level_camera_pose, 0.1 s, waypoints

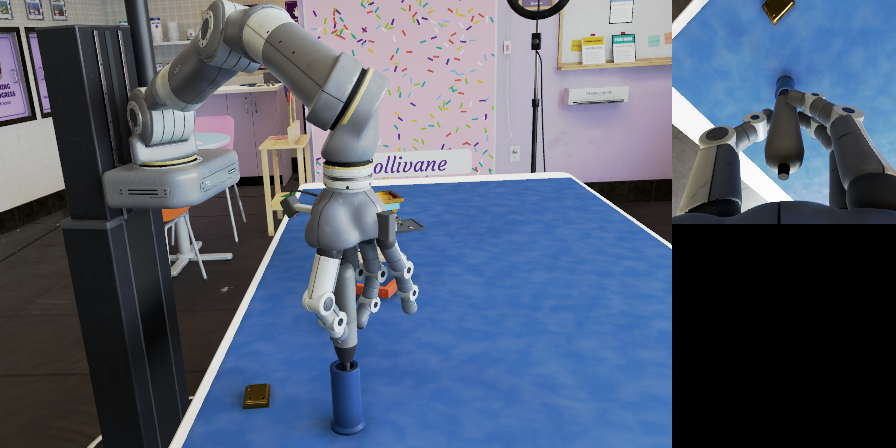R -3 342 726, -4 100 1, 63 2 78, 22, tips 0 -22 175, 30 12 177, 0 23 176, -30 95 176. Base. Camera 504, -2 28 96, 100 6 0
R499586432496600501563502578022t500500500i500500500m500500500r500500500 B500500500

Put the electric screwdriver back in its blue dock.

R499589432497600501563501577007t500517493i500488495m500483493
